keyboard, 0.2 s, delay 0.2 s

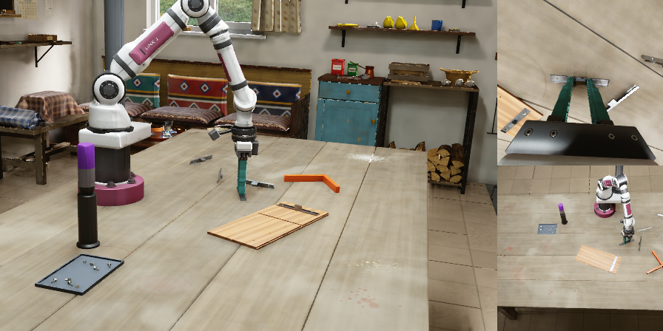R 0 464 1565, 0 100 0, -11 0 99, 27. Camera 1242, 1 25 97, 100 -4 0

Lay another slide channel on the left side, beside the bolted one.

-
